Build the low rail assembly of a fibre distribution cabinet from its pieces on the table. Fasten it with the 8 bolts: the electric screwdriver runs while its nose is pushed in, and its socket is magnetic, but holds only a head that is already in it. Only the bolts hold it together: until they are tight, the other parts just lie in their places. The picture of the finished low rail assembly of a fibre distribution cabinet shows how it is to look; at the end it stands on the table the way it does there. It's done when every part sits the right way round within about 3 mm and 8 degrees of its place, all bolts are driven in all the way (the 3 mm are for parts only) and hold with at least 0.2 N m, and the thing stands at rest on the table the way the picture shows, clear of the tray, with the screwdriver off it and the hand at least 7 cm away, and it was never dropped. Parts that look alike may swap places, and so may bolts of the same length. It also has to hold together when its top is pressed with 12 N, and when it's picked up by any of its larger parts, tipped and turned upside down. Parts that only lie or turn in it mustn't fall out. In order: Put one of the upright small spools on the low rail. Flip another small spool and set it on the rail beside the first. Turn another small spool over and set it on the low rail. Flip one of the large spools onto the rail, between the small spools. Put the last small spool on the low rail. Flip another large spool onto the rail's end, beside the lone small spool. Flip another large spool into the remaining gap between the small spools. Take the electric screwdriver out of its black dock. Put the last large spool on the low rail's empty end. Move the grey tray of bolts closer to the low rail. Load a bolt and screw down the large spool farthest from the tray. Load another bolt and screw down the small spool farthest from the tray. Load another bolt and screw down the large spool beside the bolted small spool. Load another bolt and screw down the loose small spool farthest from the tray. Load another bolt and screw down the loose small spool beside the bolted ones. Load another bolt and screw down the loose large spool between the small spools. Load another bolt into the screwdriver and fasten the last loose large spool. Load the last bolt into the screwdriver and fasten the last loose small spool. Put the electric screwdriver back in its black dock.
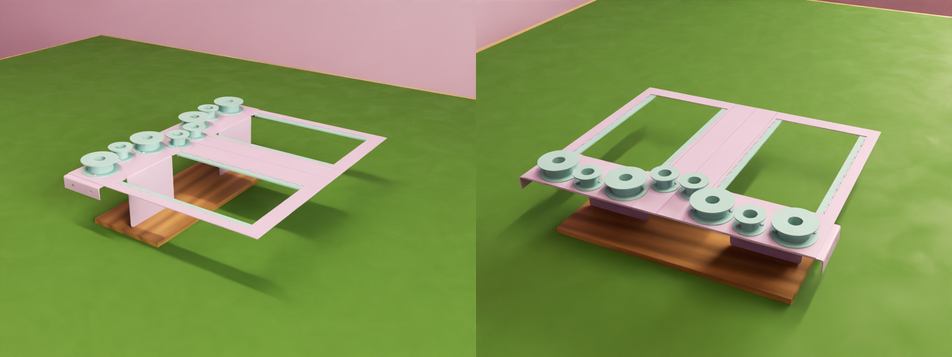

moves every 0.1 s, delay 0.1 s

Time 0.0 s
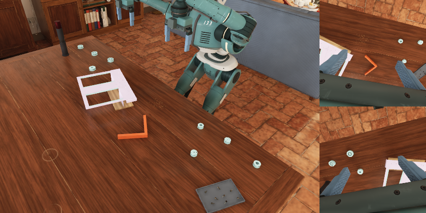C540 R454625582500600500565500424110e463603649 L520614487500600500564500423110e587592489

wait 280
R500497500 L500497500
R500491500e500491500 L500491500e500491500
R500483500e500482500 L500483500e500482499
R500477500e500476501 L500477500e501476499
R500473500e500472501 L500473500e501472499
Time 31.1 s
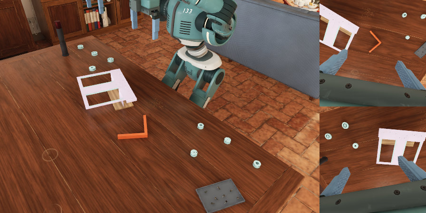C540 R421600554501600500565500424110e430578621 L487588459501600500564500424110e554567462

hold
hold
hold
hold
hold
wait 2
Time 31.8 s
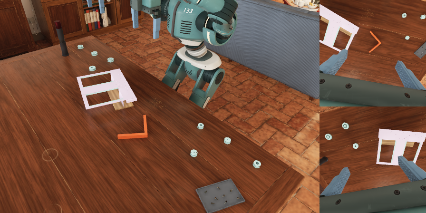C540 R422599554500600500565500424110e430578621 L488588459500600500564500424110e555567462

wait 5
R500508507500503500500 L505509499500493499460e509499498
R499521520500509500500e501509526 L514525498499481498460e523497495
R498532532500514500500 L522538497499470497460e532500493
R498535537500516500500 L525544497499464497460
R497537538500517500500 L527546497499461497460
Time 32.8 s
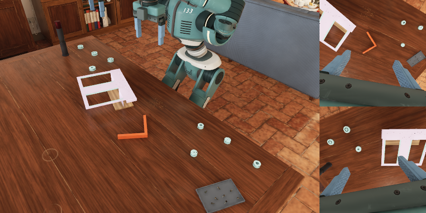C540 R421607562500600500556500417110e431581630 L493598459503600499581497442092e562567460

R496537539500517500500 L530547496498461496460e529513490
R496537540500516500500 L531547496497461496468
R496538542500517499500 L530547496496461496500
R496538541500517499500 L530547496496461496500
R495538540501517500500 L530547496496461496500
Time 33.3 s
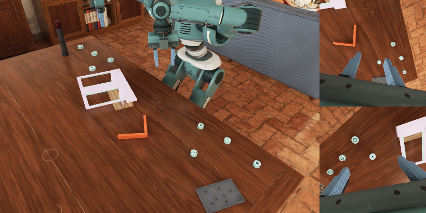C540 R420627583500600500528500404110e436595652 L508623457510599499599490509047e577574455

R496537539501516500500 L529547496495461497500
R497538539500517500500 L528548495494461497500
R498538540500517500500 L528547495493461496500
R497536540500516500500 L528546495493461496500
R497535538500516500500 L527547496492463497500e515524496
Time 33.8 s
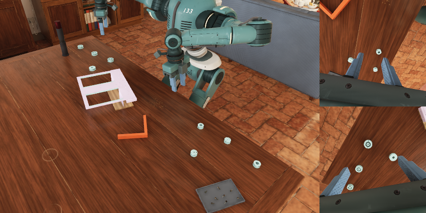C540 R418647604501600500497500400110e450607670 L523648455517598500568488573042e588584452

R498534536500516500500e529513520 L524547496492466497500
R499526526500512501500 L520549496493471497500e509527497
R500513513 L516551498495478498500
R500502503501501500500 L510550498497486499500
L506547499498492500500
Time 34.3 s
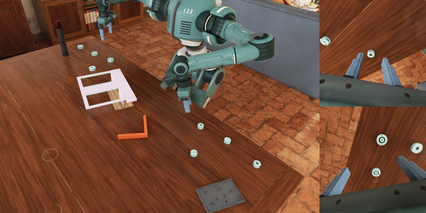C540 R417662619500600499474499403110e463612679 L534674453523597499517497599042e594597450

L502537500499496500500e494517497
L501523500
L501512499
L500505499499500500500
hold
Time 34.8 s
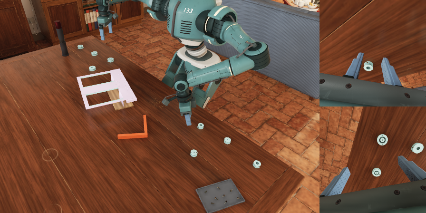C540 R417662619500600500474500403110e463612679 L536691452524597500508498600042e591604449

hold
hold
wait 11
L500499500500499501500
L503493500499493503500
L507486499497484505500
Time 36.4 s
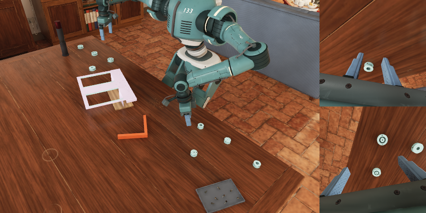C540 R417662619500600500475500403110e463612679 L536691452524597499508499600042e591604449

L512480499495471507500
L515478499493459508500
L514486499493452507500
L511498500494449505500
L509505500494448504500
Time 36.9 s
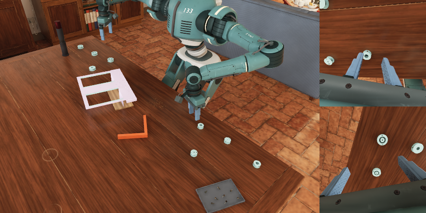C540 R417662619500600500475500403110e463612679 L542682451512599500452506587042e607605454

L509507499495448503500
L509508499496448502500
L509508499496447502500
L509508499496447502500
L509507499496447503500
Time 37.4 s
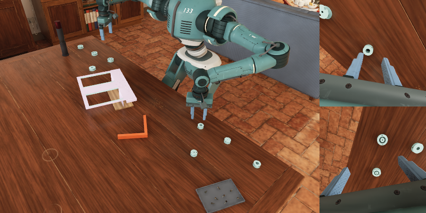C540 R417662619500600500475500403110e463612679 L547686450506600500400506500042e616608458

L508507499497447503500
L508507499498447503500
L509508500498447502500
L509508500499448502500
L508507500499453502500
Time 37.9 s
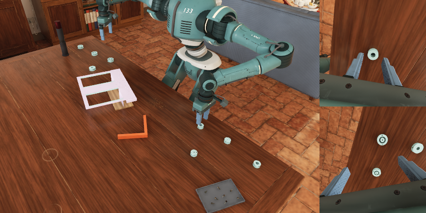C540 R417662619500600500475500403110e463612679 L552690449502600499436501423042e620609461

L507506499499460502500
L504504500500471501500
L503502500500482501500
L501501500500491501500
L500500500
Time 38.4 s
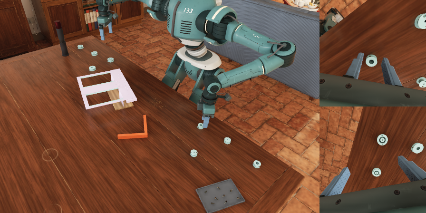C540 R417662619500600500475500403110e463612679 L555692449500600499494499400042e623609463

hold
hold
hold
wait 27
L499501500
L495503501e497509498
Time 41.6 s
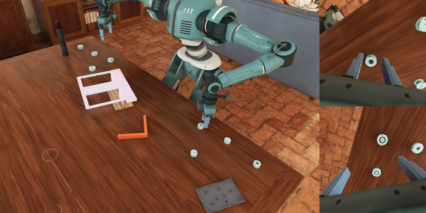C540 R417662619500600500475500403110e463612679 L555692449500600499497499400042e623609464

Re500500500 L491505501500499500500e498524501
L490507501500498500500e501543507
Re500494499 L494508501500497499500e502551513
L495504500500496500500e503545516
Re501493500 L498509500
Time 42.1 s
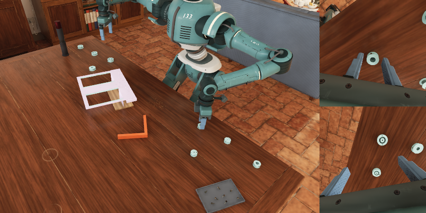C540 R417661619500600500475500403110e462613679 L551693450501600499495499400042e622616462

Le510552521
Re501507500 L512518498
hold
L517512497501492500482
L512503495
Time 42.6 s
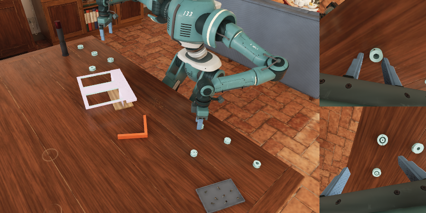C540 R417662619501600500475500403110e463612679 L549697451499600500497500400042e621625463

hold
hold
hold
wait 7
L500495500
L499489501
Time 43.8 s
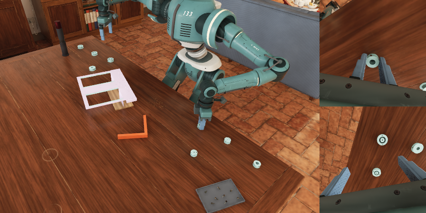C540 R417662619500600500475500403110e463612679 L551698450500600500500500400027e624628466

L493484504500502500500
L485481509500505500500
L475481517501508499500
L465482523500511499500
L458484527500513500500
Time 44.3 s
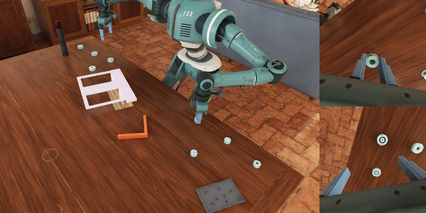C540 R417662619500600500475500403110e462612679 L546689454500600500494500400027e620633465

L456486528500514500500
L455487529500514500500
L456489529500513500500
L456490528500513500500e445516496
L456492527500513501500e446507496
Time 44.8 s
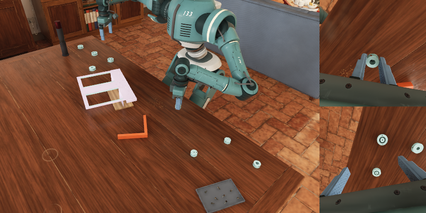C540 R417662619500600500475500403110e462612679 L523682469500600500469500405027e593652462

R500500500 L455493526500514501500e447500496
L454494526501514500500e448494496
L454494526501514500500e450484495
L456494527500513501500e453477494
L457494528500513501500e454472496
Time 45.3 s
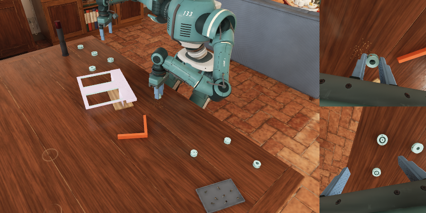C540 R417662619500600500475500403110e462612679 L499678483501600500446500416027e564651460

L457494528501514501500e455470500
L457494528501514501500
L458495528501513501500e455486516
L458495528500513500500
L457493527500514500500
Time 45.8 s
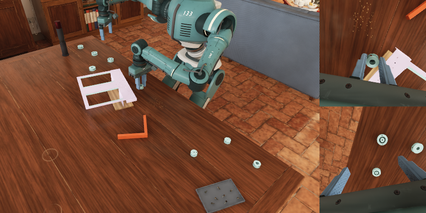C540 R417662619500600500475500403110e462612679 L476675498500600500427500432027e540639463

L455493528500514501500
L455495528500514501500
L457497527500513501500
L462499524501511501500
L475504516501508501500
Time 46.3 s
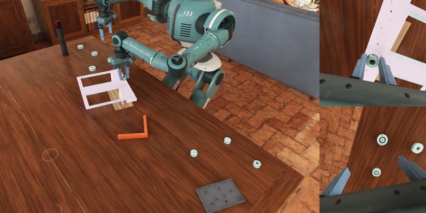C540 R417662619500600500475500403110e462612679 L453672513501600499412500452027e518632479

L489509507
L497509501
hold
L500501500
hold
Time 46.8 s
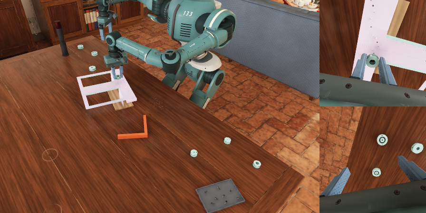C540 R417662619500600500475500403110e462612679 L446675518500600500409500458027e513631485

hold
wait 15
L500502498
L500505495
L501509495
L500511498
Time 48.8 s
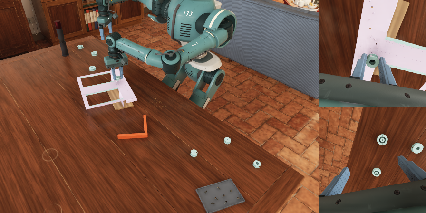C540 R417662619500600500475500403110e462612679 L446677516500600500409500458027e514631484

L500510500
L500507501
L500504500
L500503500
hold
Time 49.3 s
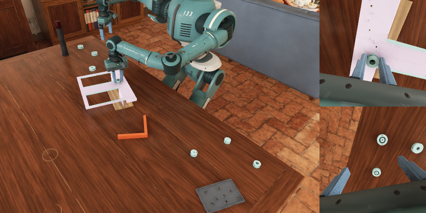C540 R417662619500600500475500403110e462612679 L446680516500600500409500458027e514633484

hold
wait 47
L500501499500500500515
L500501499500500500508
hold
hold
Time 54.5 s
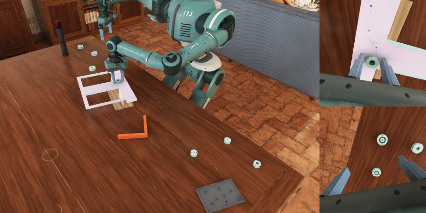C540 R417662619500600500475500403110e462612679 L446681516500600500409500458035e514634484

L499496501
L499489501
L505485497499501500500
L516485491499503501500
L529489483499505501507
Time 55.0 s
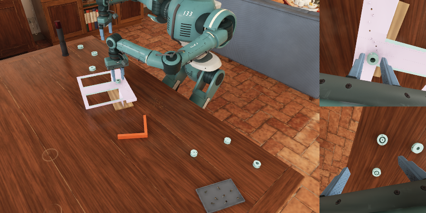C540 R417662619501600500475500403110e462612679 L448677515499600499409499459035e514632484

L540493476498507500500
L546496473497507500500e536499463
L547497473497508500500e540493463
L547498472498508500500
L547499472498508500500
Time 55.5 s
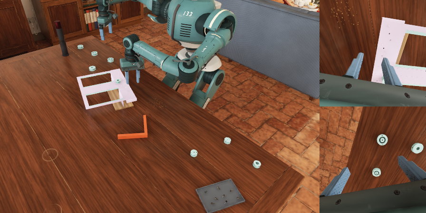C540 R417662619501600500475500403110e462612679 L469673502497600495404496471042e531631466

L547502473498508499500
L547503473497508499500
L546504473497508499500
L545506473497508500500
L545508474498508499500
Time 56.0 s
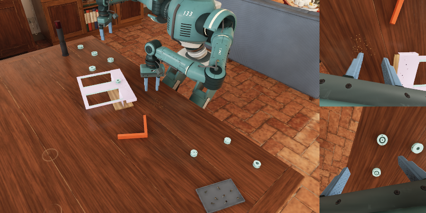C540 R417662619501600500475500403110e463612679 L494674487495599491401494486042e556630453

L546510473498508499500
L546510473497507500500
L547511473497507500500
L546510474497508499500
L544510474497508499500
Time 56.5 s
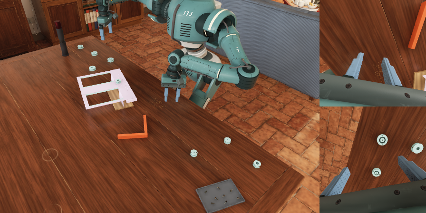C540 R417662619501600500475500403110e463612679 L518680473494599487400494500042e587627450

L544510474497507499500
L545509473497507499500
L546509473497508499500
L545509475497508500500
L544508475497507500500
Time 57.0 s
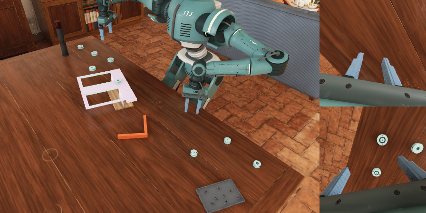C540 R417662619501600500475500403110e463612679 L541685459492598483401495514042e616616459

L545508475497507499500
L545508475497508499500
L545509474497508499500
L543509475497507499500e518482524
L538508478497506499500
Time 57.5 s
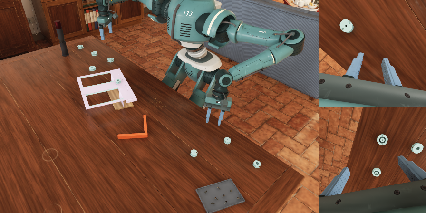C540 R417662619500600500475500403110e463612679 L565689445491597478404497528042e634601474

L529506482498504499500
L519504488499503499500
L510502493
hold
L501501499499500500500
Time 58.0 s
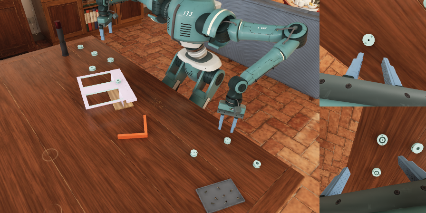C540 R417662619500600500475500403110e462612679 L576692438490597476406499534042e638597480

hold
hold
hold
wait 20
L500500499502498500500
L501501494506493500500
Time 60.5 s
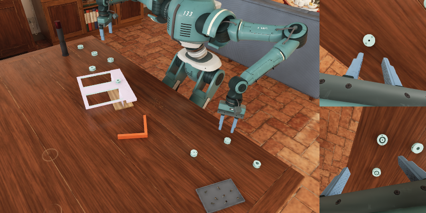C540 R417662619500600500475500403110e462612679 L576692438490596476406499534042e638597480

L503501489510485500500
L506501484514473500500
L507500481515462500500
L506500481511454501500
L504500484507450500500
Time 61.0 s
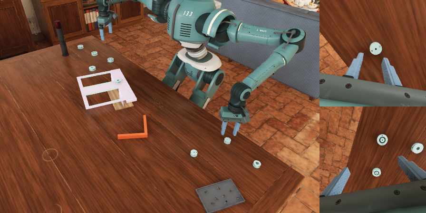C540 R417662619500600500475500403110e462612679 L578692431496600492400495496042e634601475

L504500487504453500500
L503500489503461500500
L503500493502473499500
L501500496501484499500
L501500498500493500500
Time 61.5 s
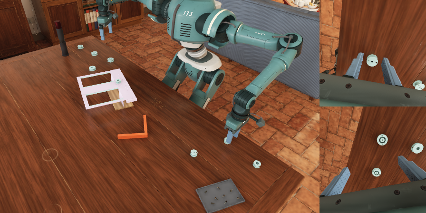C540 R417662619500600500475500403110e462612679 L580692424499600500430499429042e631604471

hold
hold
hold
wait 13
L499501501
L496502503
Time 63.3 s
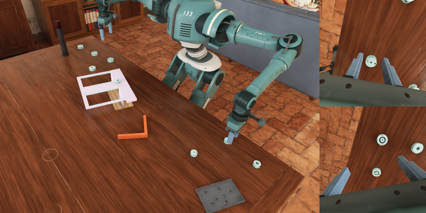C540 R417662619500600500475500403110e462612679 L581692424499600499434499425042e631604471

L493505505
L493508507
L494510507
L497509504
L499507500
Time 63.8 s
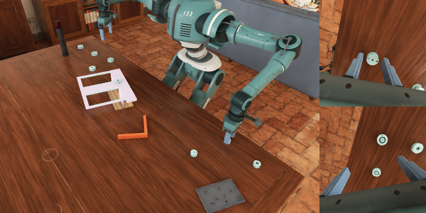C540 R417662619500600500475500403110e462612679 L578695427499600500434499425042e630605470

hold
L500501500
L500500500500500500482
hold
L500500500
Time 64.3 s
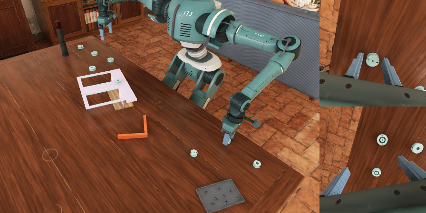C540 R417662619500600500475500403110e462612679 L578697427499600499434499425038e630606469

hold
hold
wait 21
R500500499500500500460
R506499487496502497460 L500495500
R516497471491504492460 L499489500
